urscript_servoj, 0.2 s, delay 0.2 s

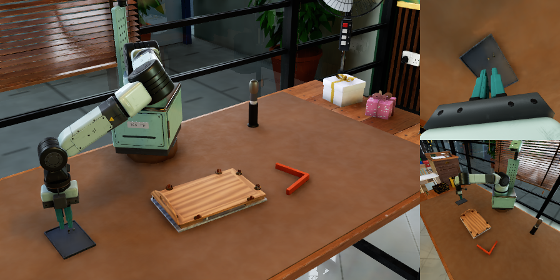R joints 65 81 -62 90 -100 -63 97, -107 -548 54, 0 1 -100, 92 39 0, 11. Camera 485 -1601 875, -14 88 -45, 99 15 -2
servoj([1.1264, 1.4099, -1.0851, 1.5770, -1.7540, -1.0950, 1.6926])
rq_move(224)

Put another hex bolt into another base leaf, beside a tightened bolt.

servoj([1.1308, 1.4224, -1.0730, 1.5755, -1.7385, -1.0796, 1.6822])
